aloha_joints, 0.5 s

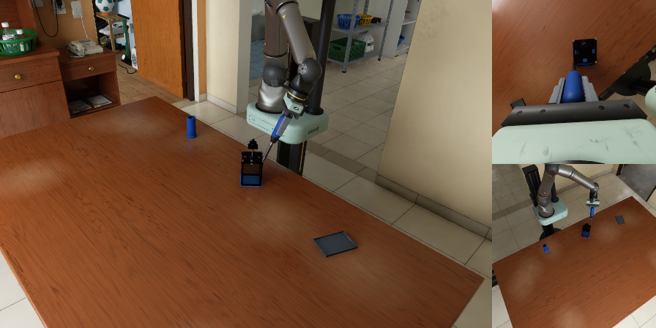R joints -26 19 35 112 -40 59 -56, 367 325 231, 33 -19 -93, -65 -76 -7, 31. Torso joints 487. Base. Camera 1305 1117 848, -60 -60 -53, -73 69 4
[-0.449, 0.330, 0.610, 1.962, -0.691, 1.023, -0.983, 0.28, 0.487, 0.000, 0.000, 0.000]

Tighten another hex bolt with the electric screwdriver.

[-0.475, 0.336, 0.603, 1.971, -0.727, 1.030, -0.939, 0.19, 0.487, 0.000, 0.000, 0.000]
